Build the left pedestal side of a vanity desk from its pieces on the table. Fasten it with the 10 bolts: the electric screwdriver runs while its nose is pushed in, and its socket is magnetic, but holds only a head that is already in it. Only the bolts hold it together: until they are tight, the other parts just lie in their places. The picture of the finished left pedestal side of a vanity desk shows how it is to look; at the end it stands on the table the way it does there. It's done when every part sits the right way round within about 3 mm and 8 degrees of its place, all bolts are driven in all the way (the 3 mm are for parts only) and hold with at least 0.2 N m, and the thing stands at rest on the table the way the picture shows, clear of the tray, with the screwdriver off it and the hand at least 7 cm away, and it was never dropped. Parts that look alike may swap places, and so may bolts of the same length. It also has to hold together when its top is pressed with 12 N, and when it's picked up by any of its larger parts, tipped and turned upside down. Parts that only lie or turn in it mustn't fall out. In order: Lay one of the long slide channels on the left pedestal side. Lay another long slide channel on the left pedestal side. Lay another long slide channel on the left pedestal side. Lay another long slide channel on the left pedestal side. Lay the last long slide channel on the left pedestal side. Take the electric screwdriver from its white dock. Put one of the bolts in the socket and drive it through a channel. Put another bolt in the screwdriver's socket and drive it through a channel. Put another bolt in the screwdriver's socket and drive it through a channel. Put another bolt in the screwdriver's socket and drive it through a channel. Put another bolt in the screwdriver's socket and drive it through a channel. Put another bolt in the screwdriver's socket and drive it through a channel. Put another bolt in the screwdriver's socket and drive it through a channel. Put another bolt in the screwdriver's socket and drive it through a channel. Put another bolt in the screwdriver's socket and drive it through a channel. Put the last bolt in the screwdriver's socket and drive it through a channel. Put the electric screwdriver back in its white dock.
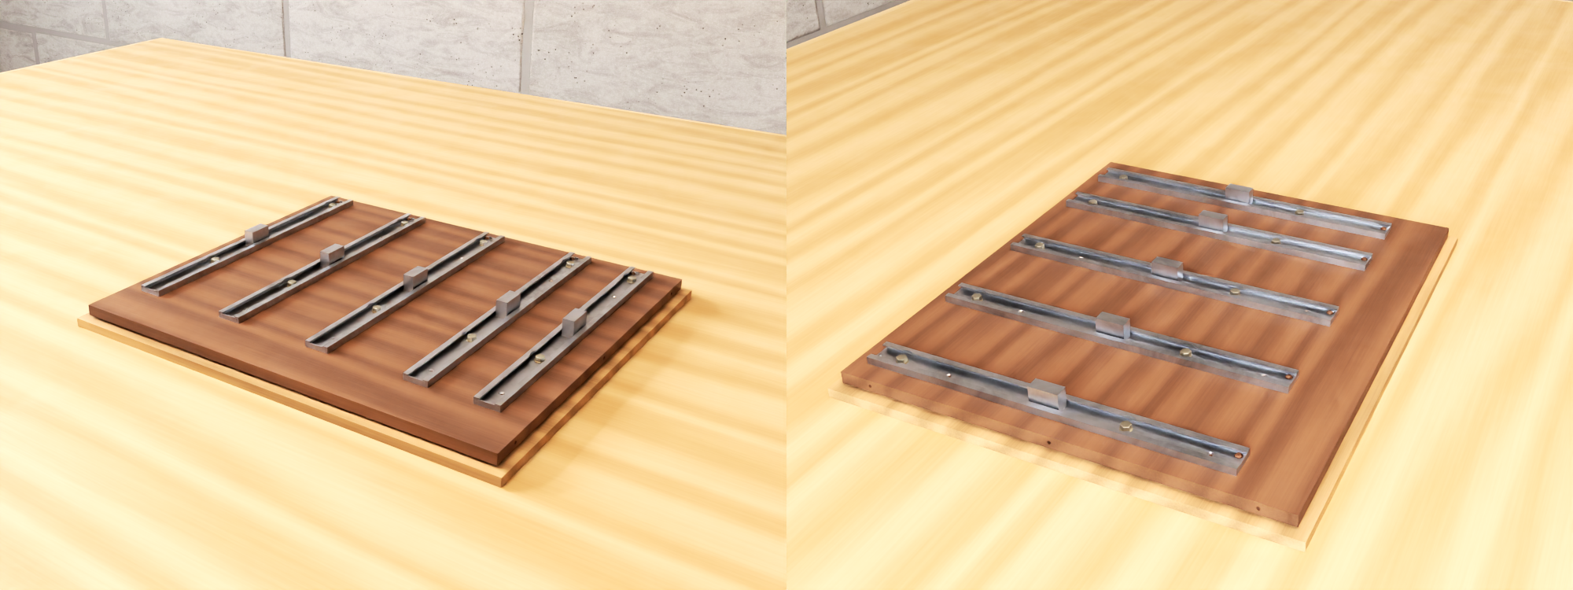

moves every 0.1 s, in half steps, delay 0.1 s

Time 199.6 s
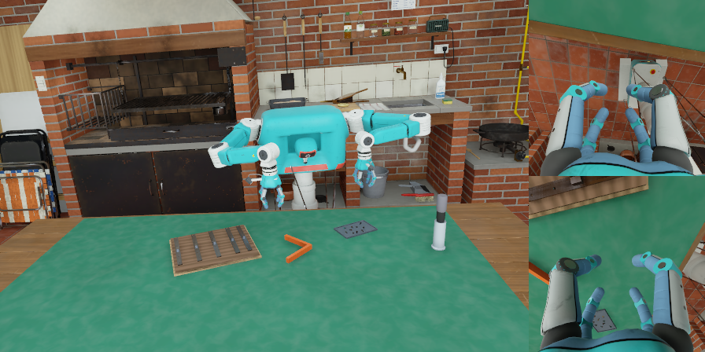C520 R502664626500600500562499578060t500463623i537500623m500537623r463500623e448623672 L609674690501600502438502422040t500527623i526500623m500473623r473500623e676612713

R514496504 L514496504 B521546560
R509498504 L510496502500500500500 B523548559
R507498505 L508498501500502500500 B525551557
R504498506 L508498501 B525553556
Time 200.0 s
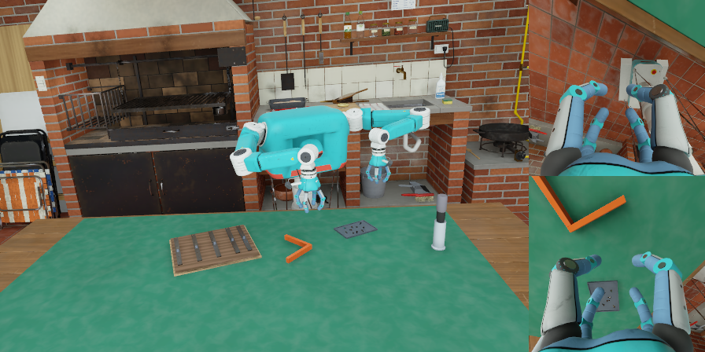C520 R535664613500600500544499590060t500463623i537500623m500537623r463500623e475623642 L624674699500600502457502410040t500527623i526500623m500473623r473500623e685612741

R502496505500502500500 L508498501 B525555555
R502496505 L506496502500502500500 B525557551
R497498503500502500500 L505496498 B524559547
R492498503500504500500 L504498495500504500500 B522561543
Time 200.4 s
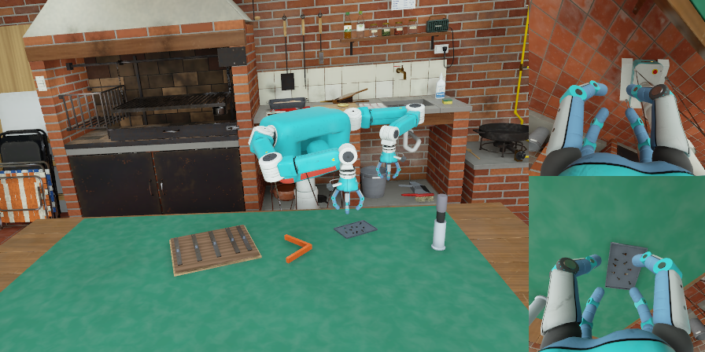C520 R575664605500600501520499598060t500463623i537500623m500537623r463500623e505623619 L641674710500600502480502402040t500527623i526500623m500473623r473500623e687611764

R490496504e486494496 L503498497 B521563539
R488496502498504499500 L504498495500504500500 B519565534
R489496500 L505496493500504500500 B517567529
R487496501500504500500 L503496493500504500500 B515568523
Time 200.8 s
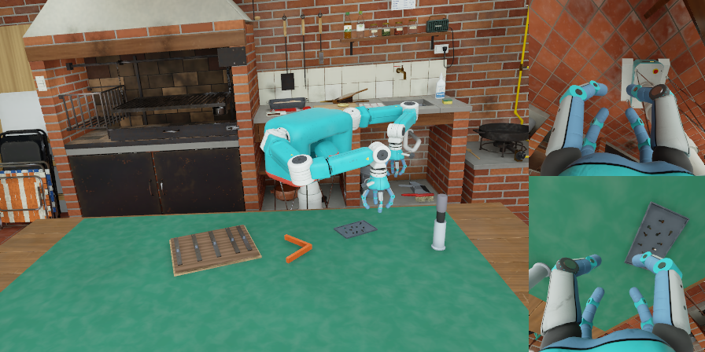C520 R602664604500600500504500600060t500463623i537500623m500537623r463500623e531622604 L651674718499600502496502400040t500527623i526500623m500473623r473500623e684611781

R483496499502504501500 L502496490500504500500 B513570519
R482498497500506500500 L502498490500506500500 B512571513
R480496496500506500500 L502496490501506498500 B510572507
R480496496500506500500 L501496487501506498500 B507573500
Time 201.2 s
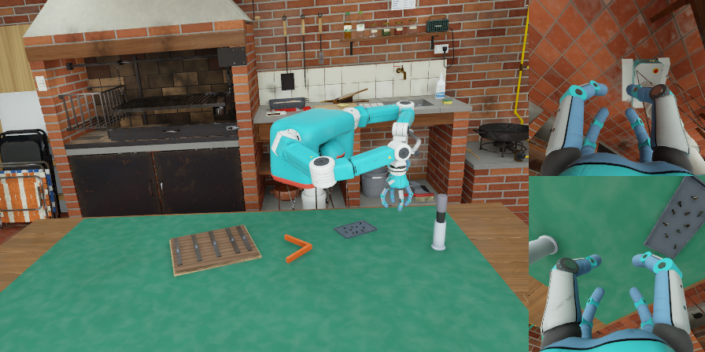C520 R619664606500600500495500600060t500463623i537500623m500537623r463500623e548623595 L657674723499600502505502400040t500527623i526500623m500473623r473500623e682612790

R476496494500506500500 L499496487500504500500 B505574494
R474496494501504498500 L499496487500504500500 B503575488
R475498492501506498500 L500498485500506500500 B502576481
R472496490500506500500 L497498481498508499500 B507576472
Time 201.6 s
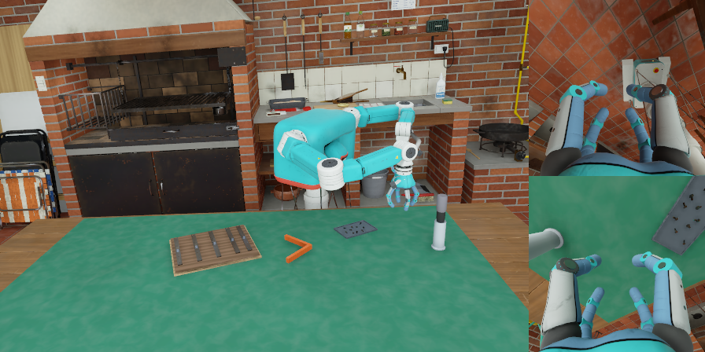C520 R622664605500600500494500600060t500463623i537500623m500537623r463500623e552623591 L660674723499600502506503400040t500527623i526500623m500473623r473500623e682612790

R466496488500506500500 L495498476498508499500 B519575459
R457500478500510500500 L498500464500510500500 B532573439
R443502470502514501500 L495498450502512501500e506502448 B542571423
R433498474502514501500 L488496450502514501500 B549568412
